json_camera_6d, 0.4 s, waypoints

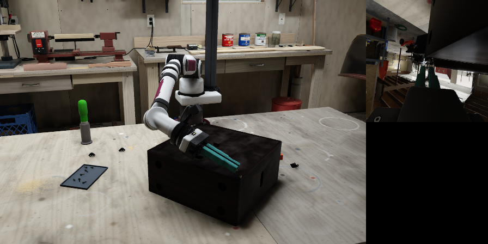R 126 110 819, 82 49 -30, 47 -27 84, 6. Camera 553, 0 -94 -34
{"arm": {"position": [0.126, 0.110, 0.819], "rotation": [-0.330, 0.831, 0.448, 0.466, -0.270, 0.843], "gripper": 0.006}}

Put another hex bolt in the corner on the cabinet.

{"arm": {"position": [0.127, 0.113, 0.819], "rotation": [-0.323, 0.831, 0.453, 0.474, -0.272, 0.837], "gripper": 0.000}}
